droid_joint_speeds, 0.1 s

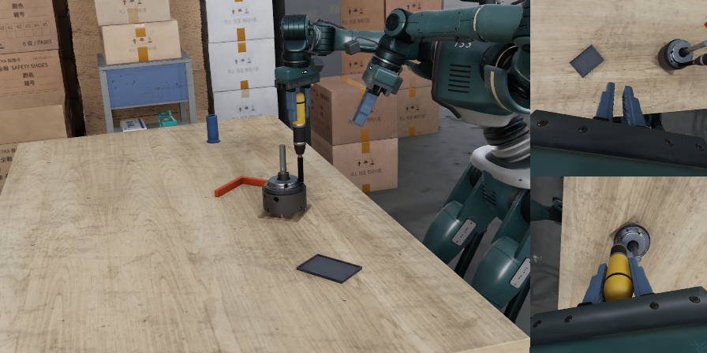R joints 95 23 -79 88 -86 103 -55, 481 -77 254, 0 0 -100, 86 50 0, 31. L joints 133 52 -114 127 -84 70 57, 420 170 293, 42 -11 -90, -26 -96 0, 14. Torso joints 348. Base. Camera 938 1497 660, -21 -92 -32, -97 24 -6

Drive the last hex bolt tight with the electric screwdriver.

[0.00, 0.00, 0.00, 0.00, 0.00, 0.00, 0.00, 0.86, 0.00, 0.00, 0.00, 0.00, 0.00, 0.00, 0.00, 0.87, 0.000, 0.000, 0.000, 0.00]
